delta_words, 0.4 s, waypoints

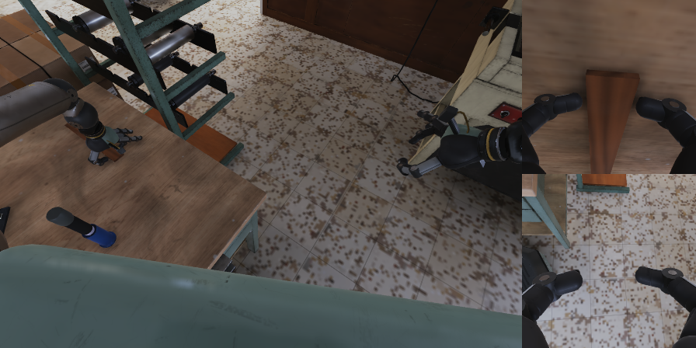R 348 451 337, -45 76 47, 57 -17 81, 47, tips 0 -34 129, 23 102 129, 0 32 131, -23 102 129. L -541 692 504, -18 97 13, -56 1 -83, 48, tips 0 34 129, 23 -104 128, 0 -32 130, -23 -102 129. Base. Camera 694, 0 86 52, 100 0 0

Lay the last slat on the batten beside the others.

R right 0 open 1t500500500i500501499m500499500r500500500 L left 1 down 4 tipaway 0 close 27t500487500i500502501m500513500r500500500 B500500500
